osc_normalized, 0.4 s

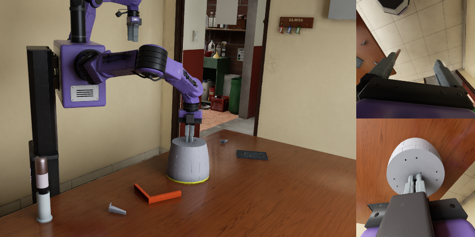R 441 -303 159, 0 -1 -100, -89 45 0, 7. L 406 426 522, 0 0 -100, 0 100 0, 94. Base. Camera -165 -1579 619, 38 89 -26, 92 -39 4

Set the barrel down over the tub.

[0.021, 0.003, -0.012, 0.000, 0.000, 0.045, 0.91, 0.000, 0.000, 0.000, 0.000, 0.000, 0.000, -1.00, 0.000, 0.000, 0.000]
